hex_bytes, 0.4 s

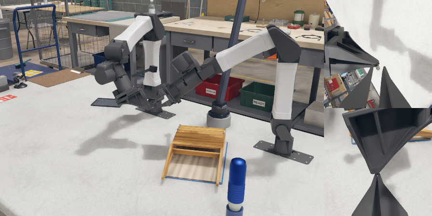R -59 479 1169, 45 84 -31, -16 -27 -95, 1. L -32 472 1167, -82 58 -4, 56 77 -32, 16. Camera 618, -1 38 92, 100 2 0

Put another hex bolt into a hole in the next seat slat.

800800800800800800FFF7FB7F581C800800800C8F
